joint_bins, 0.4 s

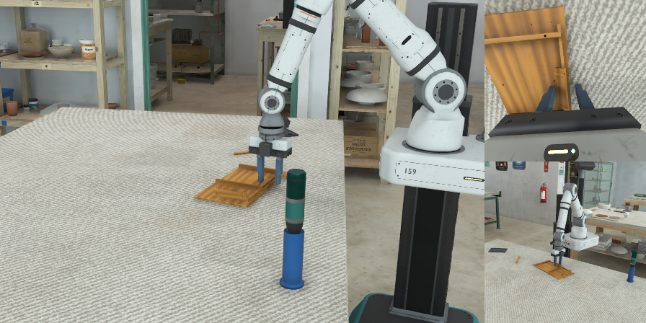R joints 70 38 121 0 21 113, 213 -416 785, 0 0 -100, 5 100 0, 40. Torso joints 480. Base. Camera 1741 105 1335, -89 -35 -30, -37 93 1

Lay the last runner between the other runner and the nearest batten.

128 129 127 128 128 128 79 128 128 128 128
